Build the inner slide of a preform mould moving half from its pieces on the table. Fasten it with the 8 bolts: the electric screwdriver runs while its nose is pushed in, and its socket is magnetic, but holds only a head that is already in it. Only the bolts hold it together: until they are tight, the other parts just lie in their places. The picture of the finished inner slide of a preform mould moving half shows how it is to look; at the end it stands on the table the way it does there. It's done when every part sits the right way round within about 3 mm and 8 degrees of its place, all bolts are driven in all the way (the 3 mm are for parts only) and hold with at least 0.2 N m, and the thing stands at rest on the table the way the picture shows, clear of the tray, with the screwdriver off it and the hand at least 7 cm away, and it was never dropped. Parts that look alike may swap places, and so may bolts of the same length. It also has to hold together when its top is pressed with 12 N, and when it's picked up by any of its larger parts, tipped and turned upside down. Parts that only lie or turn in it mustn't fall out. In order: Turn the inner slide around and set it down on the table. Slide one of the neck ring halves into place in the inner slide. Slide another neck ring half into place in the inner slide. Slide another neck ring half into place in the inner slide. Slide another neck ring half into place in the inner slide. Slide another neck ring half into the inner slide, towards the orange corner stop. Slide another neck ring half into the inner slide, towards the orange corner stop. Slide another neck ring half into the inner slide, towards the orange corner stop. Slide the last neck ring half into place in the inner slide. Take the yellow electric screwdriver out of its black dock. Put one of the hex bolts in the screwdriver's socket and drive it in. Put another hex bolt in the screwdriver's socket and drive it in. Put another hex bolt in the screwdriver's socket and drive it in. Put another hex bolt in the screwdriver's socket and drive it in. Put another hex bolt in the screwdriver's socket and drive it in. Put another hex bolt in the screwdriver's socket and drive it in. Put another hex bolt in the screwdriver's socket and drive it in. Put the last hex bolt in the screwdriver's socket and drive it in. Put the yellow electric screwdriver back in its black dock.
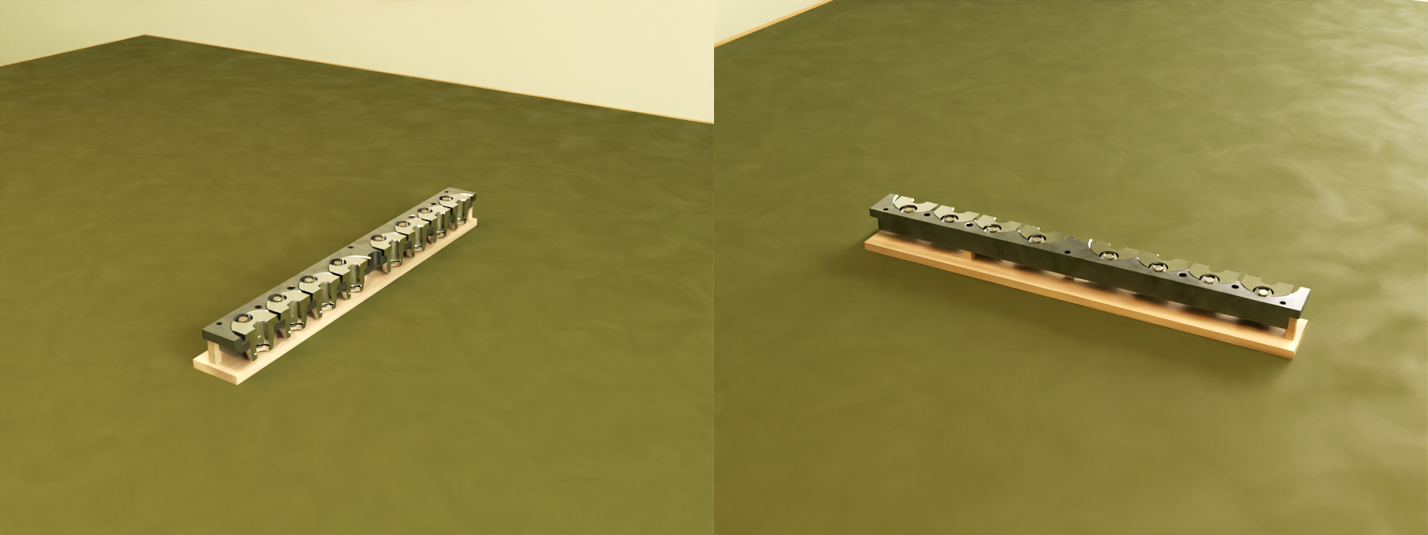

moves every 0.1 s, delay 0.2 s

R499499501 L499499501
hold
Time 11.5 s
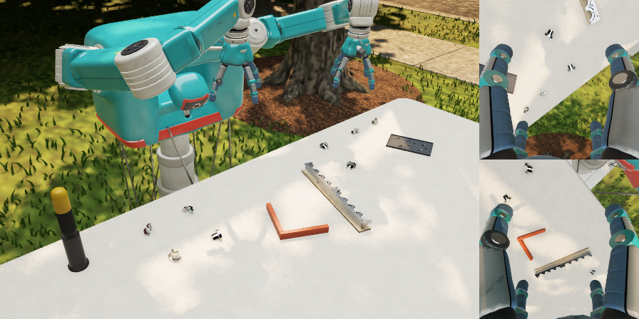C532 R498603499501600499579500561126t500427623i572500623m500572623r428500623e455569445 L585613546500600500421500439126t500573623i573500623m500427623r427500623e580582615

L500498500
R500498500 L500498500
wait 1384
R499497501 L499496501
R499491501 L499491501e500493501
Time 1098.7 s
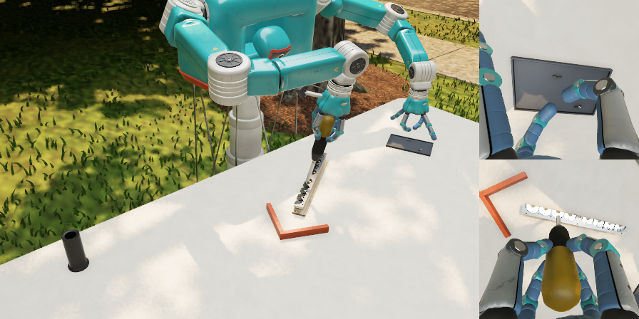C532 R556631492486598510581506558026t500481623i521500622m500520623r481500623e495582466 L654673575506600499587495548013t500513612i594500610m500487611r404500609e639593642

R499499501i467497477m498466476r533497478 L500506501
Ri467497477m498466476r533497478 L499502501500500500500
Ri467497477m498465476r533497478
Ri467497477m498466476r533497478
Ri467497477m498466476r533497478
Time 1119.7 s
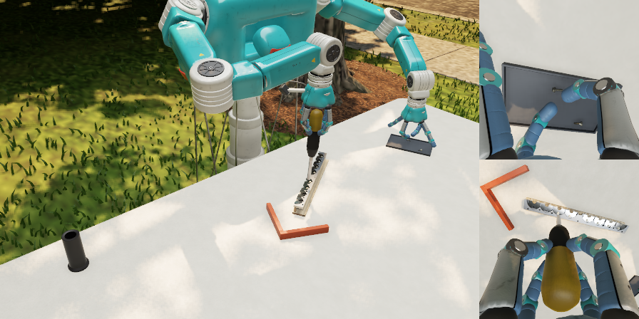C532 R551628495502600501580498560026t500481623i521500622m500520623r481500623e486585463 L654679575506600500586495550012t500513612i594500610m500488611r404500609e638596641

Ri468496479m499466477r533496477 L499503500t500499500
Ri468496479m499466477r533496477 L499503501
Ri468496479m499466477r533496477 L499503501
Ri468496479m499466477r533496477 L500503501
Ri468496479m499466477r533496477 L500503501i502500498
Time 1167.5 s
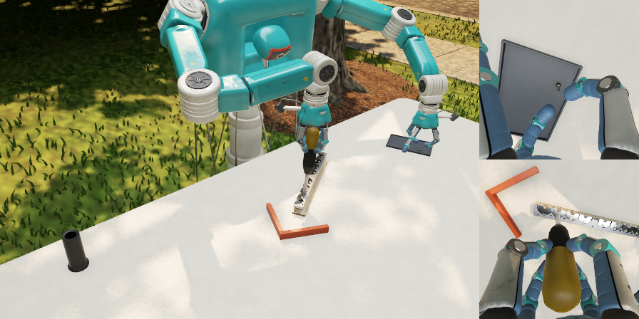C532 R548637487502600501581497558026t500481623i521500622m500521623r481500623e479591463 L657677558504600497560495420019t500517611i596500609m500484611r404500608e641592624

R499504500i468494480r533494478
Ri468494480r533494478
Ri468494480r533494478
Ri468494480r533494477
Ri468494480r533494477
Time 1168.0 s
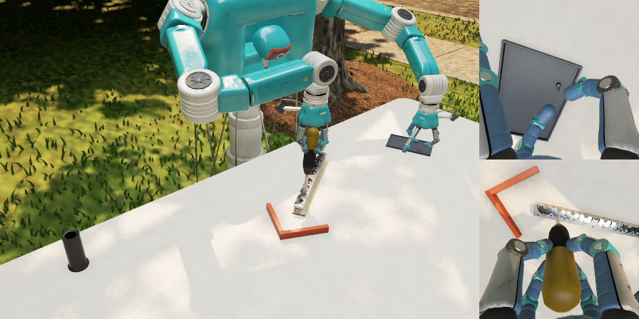C532 R548637487502600501581497558026t500481623i521500622m500521623r481500623e479592463 L657677558504600497560495420019t500517611i596500609m500484611r404500608e641592624

Ri468494480r533494478
Ri468494480r533494478
R498504501i468494480r533494478
Ri468494480r533494478
Ri468494480r533494478
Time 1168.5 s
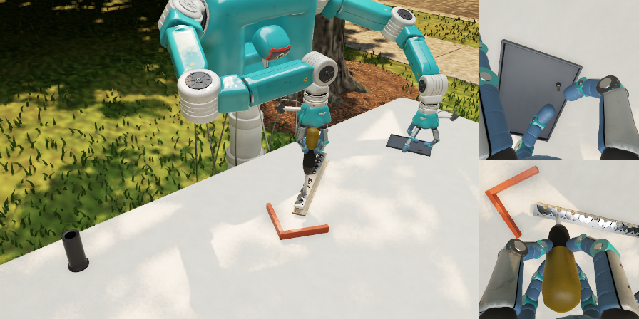C532 R548637487502600501581497558026t500481623i521500622m500521623r481500623e479592463 L657677558504600497560495420019t500517611i596500609m500484611r404500608e641592624

R499503500i468494480r533494477
Ri468494480r533494478
Ri468494480r533494478
Ri468494480r533494478
Ri468494480r533494477
Ri468494480r533494477
Ri468494480r533494477
Ri468494480r533494478
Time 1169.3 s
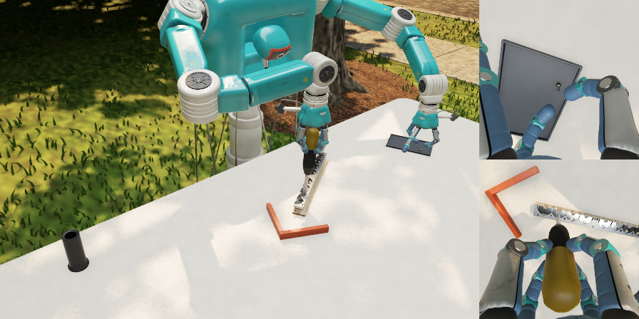C532 R548637487502600501582497558026t500481623i521500622m500521623r481500623e479592463 L657677558504600496560495420019t500517611i596500609m500484611r404500608e641592624

Ri468494480r533494477
Ri468494480r533494477
Ri468494480r533494477e499512504
Ri468494480r533494477
R498502501i468494480r533494477
R498499500i468494480r533494478
R499498500500501500500i468494480r533494478
R499498500i468494480r533494478
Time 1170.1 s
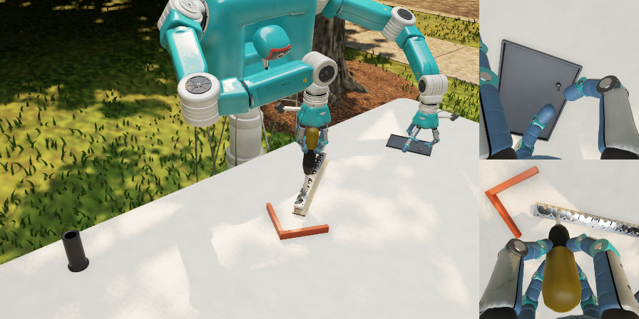C532 R548637487502600501582498558026t500481623i521500622m500521623r481500623e479594464 L657677558504600497560495420019t500517611i596500609m500484611r404500608e641592624

R499497501i468494480r533494477
R499496501500499500500i468494480r533494477
R500496501500498500500i468494480r533494478
R500495501500497500500i468494480r533494478
R500493501500497500500i468494479r533494477
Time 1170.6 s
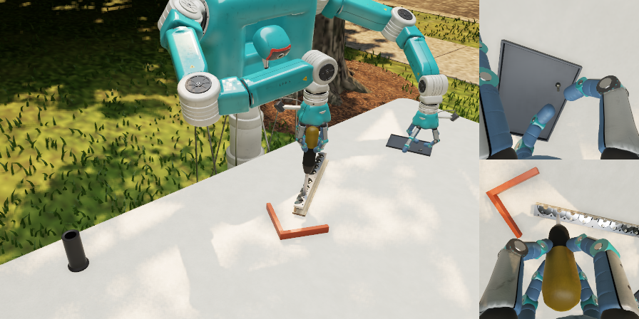C532 R547636487502600501581498558026t500481623i521500623m500521623r481500623e479593464 L657677558504600497560495420019t500517611i596500609m500484611r404500608e641592624

R499491501500498500500i468494479r533494477
R499488501500498500500i468494479r533494477
R499485500i468494479r533494477
R499483500500501500500i468494479r533494477e501488497
R499484500500503500500i468494479r533494477
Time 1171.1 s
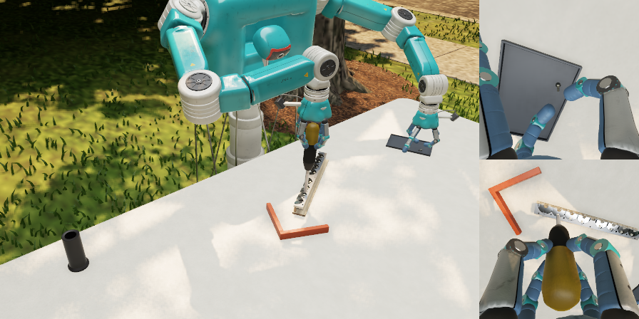C532 R548632487502600502579498562026t500481623i521500623m500521623r481500623e479591463 L657677558504600497560495420019t500517611i596500609m500484611r404500608e641592624

R499488501i468494479r533494477e500487496
R499493502i468494479r533494477
Ri468494479r533494477
Ri468494479r533494477
R499497501i468494479r533494477
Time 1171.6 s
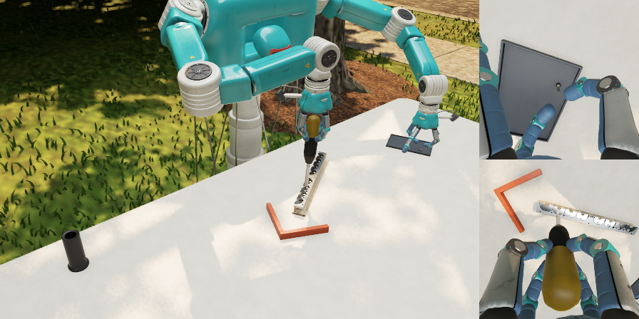C532 R547628487502600502580498560026t500481623i521500623m500521623r481500623e480586462 L657677558504600497560495420019t500517611i596500609m500484611r404500608e641592624

Ri468494480r533494478
Ri468494480r533494478
Ri468494479r533494477
Ri468494479r533494477
Ri468494479r533494477
Ri468494479r533494477
Ri468494480r533494478
Ri468494480r533494478
Ri468494479r533494477
Ri468494479r533494477
Ri468494479r533494477
Ri468494480r533494478
Ri468494480r533494478
Ri468494479r533494477
Ri468494479r533494477
Ri468494479r533494477
Ri468494480r533494478
Ri468494480r533494478
Ri468494479r533494477
Ri468494479r533494477
Ri468494479r533494477
Ri468494480r533494478
Ri468494480r533494478
Ri468494479r533494477
Ri468494479r533494477
Ri468494479r533494477
Ri468494480r533494478
Ri468494480r533494478
Ri468494479r533494478
Ri468494479r533494478
Ri468494479r533494478
Ri468494479r533494477
Ri468494479r533494478
Rt500523487i468494479r533494478
Ri468494479r533494478
Rt500524486i468494479r533494477
Ri468494479r533494478
Ri468494479r533494478
Ri468494479r533494478
Ri468494479r533494478
Ri468494479r533494478
Ri468494479r533494478
Ri468494479r533494478
Ri468494479r533494478
Ri468494479r533494478
Ri468494479r533494478
Ri468494479r533494478
Ri468494479r533494478
Ri468494479r533494478
Ri468494479r533494478
Ri468494479r533494478
Ri468494479r533494478
Ri468494479r533494478
Ri468494479r533494478
Ri468494479r533494478 L499500501500501500500
Ri468494479r533494478 L499502501500503500500
Ri468494479r533494478 L499504501499503500500
Ri468494479r533494478 L500503501499503501500
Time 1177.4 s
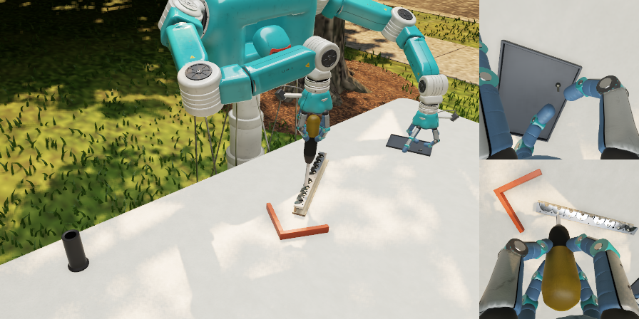C532 R547628487502600502580498560026t500481623i521500623m500521623r481500623e480586462 L657677558504600497559495419019t500517611i596500609m500484611r404500608e641592624

Ri468494479r533494478 L500503501500503501500
Ri468494479r533494478 L499503501500504500500
Ri468494479m501467477r533494478 L499503501t500499500
Ri468494479r533494478 L500503501499501500500
Ri468494479r533494478 L500503501
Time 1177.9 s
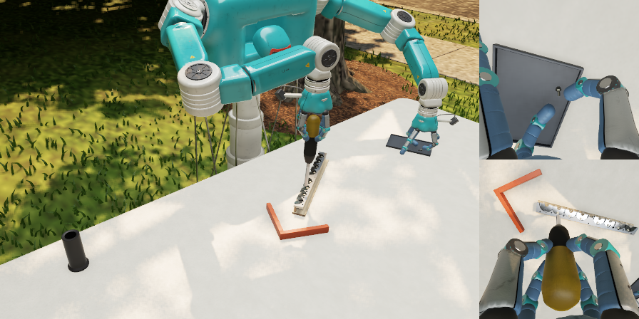C532 R547628487502600502580498560026t500481623i521500623m500521623r481500623e480586462 L657680559503600496553495416019t500517611i596500609m500484611r404500608e640594624

Ri468494479r533494478 L499503500
Ri468494479r533494478 L499503500
Ri468494479r533494478 L499502501
Ri468494479r533494478 L500500501
Ri468494479r533494478 L500500501
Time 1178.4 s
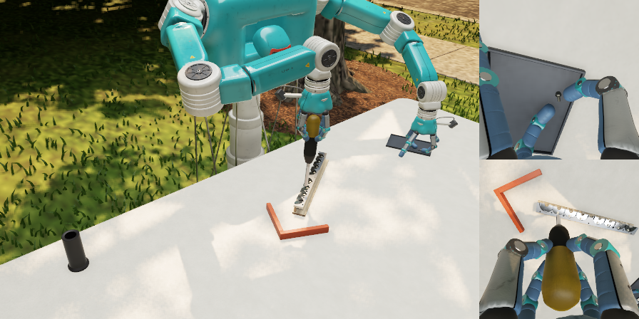C532 R547628487502600502580498560026t500481623i521500623m500521623r481500623e480586462 L657683558503600495553494415018t500516611i596500609m500484611r404500608e640595623

Ri468494479r532494478 L500500501m500500501
Ri468494479r532494478 L500499501m500500501
Ri468494479r532494478
Ri468494479r533494478 Lm500500502
Ri468494479r533494478
Ri467494479m501467477r532494478 Lm500499502
Ri467494479m501467477r532494478
Ri467494479m501467477r532494478
Ri468494479m501467477r532494478 Lt500498500m500501502
Ri467494479m501467477r532494478 Lt500495500m500504501
Ri467494479m501467477r532494478
Ri467494479m501467477r532494478 Lt500495500m500505500
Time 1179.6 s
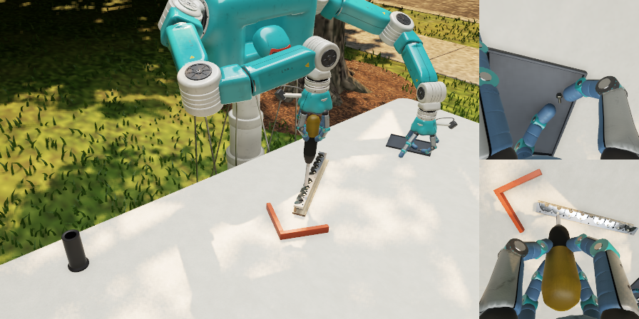C532 R547628487502600502580498560026t500481623i521500623m500521623r481500623e480586462 L657683559503600495553495415016t500515611i596500609m500486611r404500608e640595623

Ri467494479m501467477r532494478 Lt500495500m500505500
Ri467494479m501467477r532494478 L499499500t500495500
Ri467494479m501467477r532494478 Lt500495500m500504501
Ri467494479m501467477r532494478 Lt500495500m500504501
Ri467494479m501467477r532494478 Lt500499500m500500501
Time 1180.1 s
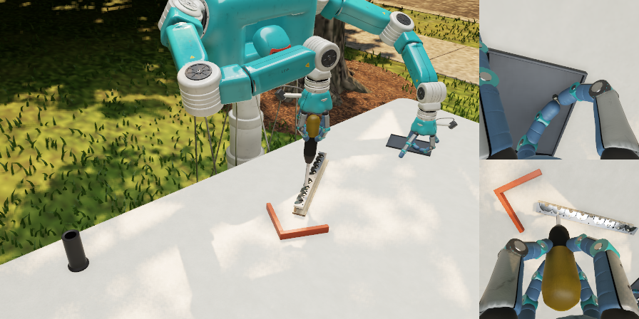C532 R547628487502600502580498560026t500481623i521500623m500521623r481500623e480586462 L657683558503600495553494416001t500507611i596500609m500493610r404500608e640596623

Ri467494479m501467477r532494478 Lt500499498i499500501m500502498r502500502
Ri467494479m501467477r532494478 Li497500502r503500503
Ri467494479m501467477r532494478 Lt500497498i496500503m500504497r504500504
Ri467494479m501467477r532494478 Lt500497499i497500503m500504498r505500504
Ri467494479m501467477r532494478 Li495500504
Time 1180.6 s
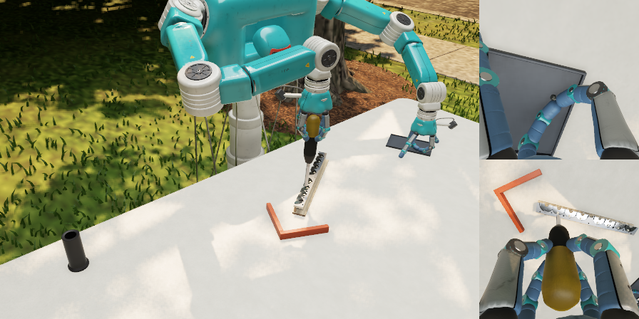C532 R547628487502600502580498560026t500481623i521500623m500521623r481500623e480586462 L657683558503600495553494415000t500505610i594500611m500494610r405500610e640596623

Ri467494479m501467477r532494478 Li495500504
Ri467494479m501467477r532494478 Lt500496498m500506497r504500503
Ri467494479m501467477r532494478 Li495500503m500507496r506500504
Ri467494479m501467477r532494478 Li495500504
Ri467494479m501467477r532494478 Lt500496497i494500504r506500504
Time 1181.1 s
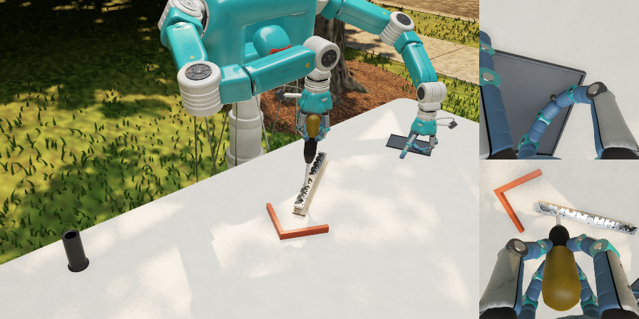C532 R547628487502600502580498560026t500481623i521500623m500521623r481500623e480586462 L657683558503600495553494415000t500505611i590500614m500494611r412500615e640595623

Ri467494479m501467477r532494478 L499496501r506500504
Ri467494478m501467477r532494478 L499491501i496500503
Ri467494478m501467477r532494478 L499487500500500500500i495500503r505500503
Ri467494478m501467477r532494478 L499487500
Ri467494479m501467477r532494478 L499490501i498500501r502500501
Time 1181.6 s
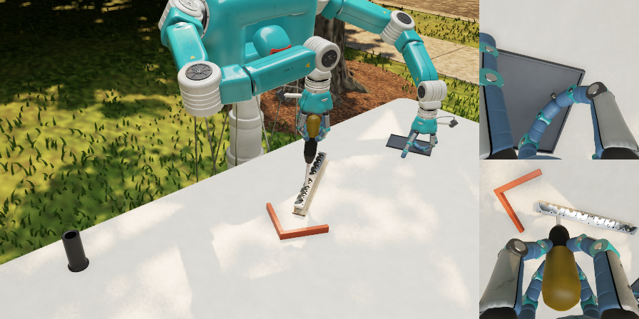C532 R547628487502600502580498560026t500481623i521500623m500521623r481500623e480586462 L657681558503600495553494415000t500505611i586500617m500494611r418500619e640594624

Ri467494479m501467477r532494478 L500495501i497500501m500507495r502500501
Ri467494478m501467477r532494478 Li497500502r502500501
Ri467494478m501467477r532494478 Li496500502r502500501
Ri467494478m501467477r532494478 Li496500502r502500501
Ri467494478m501467477r532494478 Li498500501
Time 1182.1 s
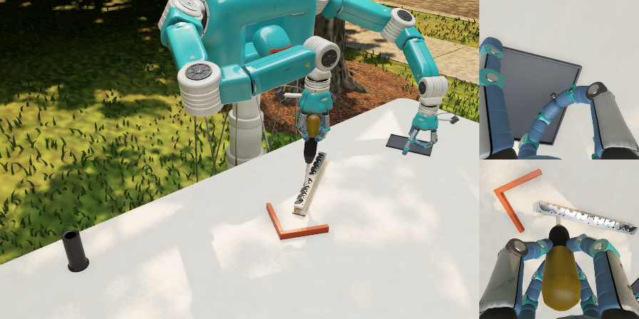C532 R547628487502600502580498560026t500481623i521500623m500521623r481500623e480586462 L657679558503600495553494415000t500505611i581500619m500494611r420500620e641593625

Ri467494478m501467477r532494478 Li498500501
Ri467494478m501467477r532494478 Lr501500500
Ri467494478m501467477r532494478
Ri467494478m501467477r532494478 Lr501500500
Ri467494478m501467477r532494478
Ri467494478m501467477r532494478
Ri467494478m501467477r532494478
Ri467494478m501467477r532494478
Ri467494478m501467477r532494478
Ri467494478m501467477r532494478
Ri467494478m501467477r532494478
R499493501i467494478m501467477r532494478 L499492501
R500488501i467494478m501467477r532494478 L499484501
R500485503500501499500i467494478m501467477r532494478 L500473500
R500485504501503498500i467494478m501467477r532494478e499489497 L500467500
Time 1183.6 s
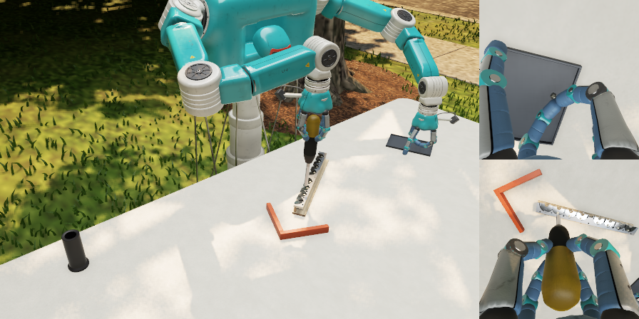C532 R547627487502600502580498560026t500481623i521500623m500521623r481500623e480586462 L657677558503600495553494415000t500505611i578500621m500494611r423500621e641591625

R500485507503505497500i467494478m501467477r532494478e497485496 L497467500499505501500
R500485510504507496500i467494478m501467477r532494478 L492472500498511501500
R500489514506510495500i467494478m501467477r532494478 L483481501496521502500
R500494518508513493500i467494478m501467477r532494478 L475489500494530502500
R501496522510516491500i467494478m501467477r532494478 L470495500492536502500
